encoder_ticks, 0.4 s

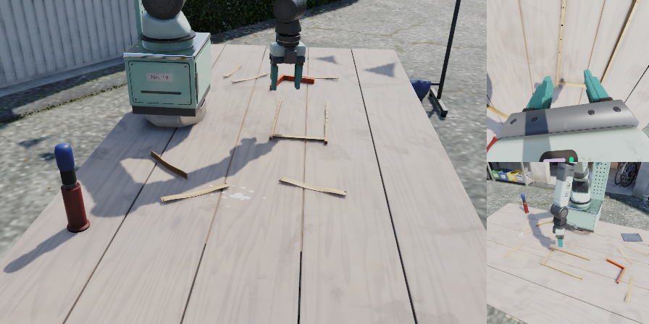R joints -7 35 -11 131 22 17 50, 352 -43 135, -2 0 -100, 96 29 -1, 60. Camera 402 -1425 634, -11 87 -48, 99 13 0
1964,2443,1922,3539,2301,2240,2618,60

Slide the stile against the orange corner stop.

1992,2526,2004,3578,2439,2098,2710,60
